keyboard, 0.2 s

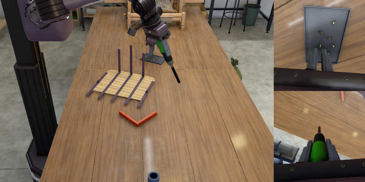R 113 510 1011, 42 91 0, -46 21 86, 30. L 95 859 1681, -9 100 4, -47 0 -88, 9. Base. Camera 1655, 0 57 82, 100 0 0

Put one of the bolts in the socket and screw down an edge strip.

R> x30 L> d1 f10 s2
